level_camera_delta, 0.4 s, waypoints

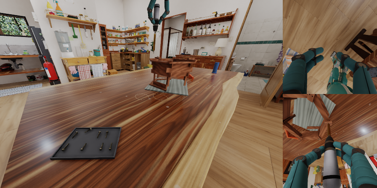R 80 -146 629, -13 91 39, -98 -4 -21, 20, tips 0 -20 145, 12 16 146, -12 18 146. L -597 -59 -229, 0 100 0, 21 0 98, 33, tips 0 26 146, 12 -24 147, -12 -24 146. Base. Head -44 25. Camera 233, 0 42 91, 100 0 0

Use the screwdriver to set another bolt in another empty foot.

R499517508502495501486t500525488i500482493m500479491 L500499499500500500499t500500500i500500500m500500500 B500500500
